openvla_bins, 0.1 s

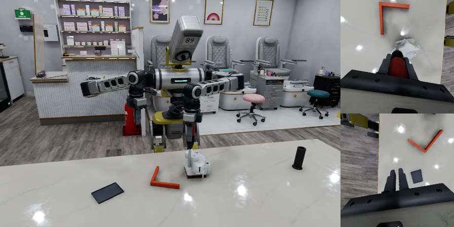R -156 35 1048, -2 94 34, 57 29 -77, 9. L 90 103 974, -1 94 33, 32 -31 89, 33. Base. Camera 645, 1 -94 -34

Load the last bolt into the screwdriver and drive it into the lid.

128 128 128 128 128 128 22 128 128 128 128 128 128 54 128 128 128
